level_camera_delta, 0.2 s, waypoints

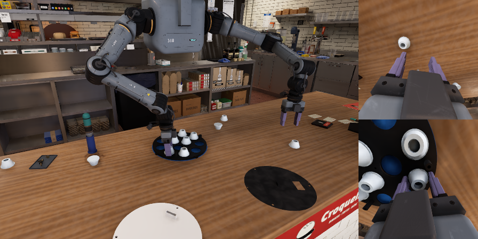R -52 569 962, 9 100 0, -7 0 -100, 54. L 575 450 1037, 0 100 0, -100 0 -1, 62. Base. Camera 597, 0 38 92, 100 0 0

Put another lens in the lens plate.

R498502500500500505484 L499500500 B500500500
